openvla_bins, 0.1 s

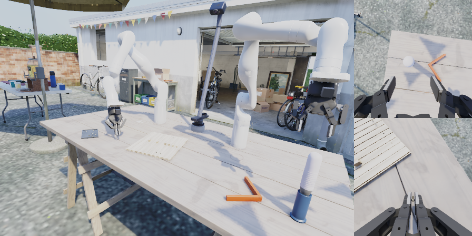R -356 79 1122, 21 96 -18, -86 9 -51, 6. L 430 35 588, -22 98 -3, -87 -18 46, 71. Camera 466, 6 -96 -27

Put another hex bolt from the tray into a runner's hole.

140 130 120 134 128 131 1 128 128 128 128 128 128 211
